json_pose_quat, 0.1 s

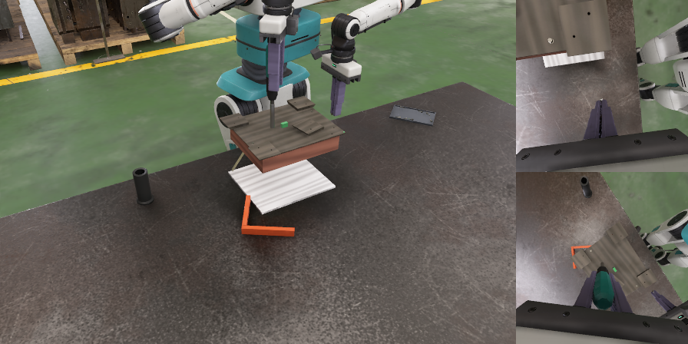R 402 -366 333, 0 0 -100, -53 85 -1, 27. L 361 -64 130, 0 0 -100, -97 23 0, 2. Base. Camera 1111 -1067 802, -60 54 -59, 67 74 0
{"right": {"position": [0.402, -0.366, 0.333], "rotation": [0.002, -0.275, 0.961, -0.003], "gripper": 0.027}, "left": {"position": [0.361, -0.064, 0.130], "rotation": [0.000, 0.619, -0.786, -0.001], "gripper": 0.002}, "base": [0.000, 0.000, 0.000]}

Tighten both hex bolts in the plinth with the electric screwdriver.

{"right": {"position": [0.402, -0.366, 0.334], "gripper": 0.017}, "left": {"position": [0.357, -0.083, 0.130], "rotation": [0.000, 0.619, -0.786, 0.000], "gripper": 0.000}}
